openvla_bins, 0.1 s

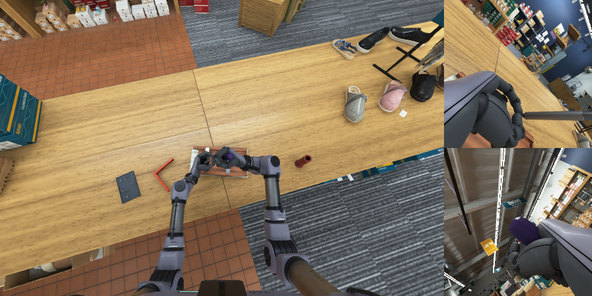R -35 64 588, -82 43 -37, -39 -91 -17, 0, tips 35 64 103, 21 39 66, 5 38 66, -11 33 62, -26 31 59. L -35 49 799, 93 -28 24, 36 79 -49, 0, tips 16 -41 107, 21 -51 109, 5 -43 68, -12 -41 60, -27 -39 55. Base. Head 0 69. Camera 1645, 0 -36 -93

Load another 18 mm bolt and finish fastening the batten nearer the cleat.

128 128 128 128 128 128 0 128 128 128 128 128 128 128 128 128 128 128 128 128 128 128 128 128 127 128 128 128 1 128 128 128 128 128 128 128 128 128 128 128 128 128 128 128 128 128 128 128 128
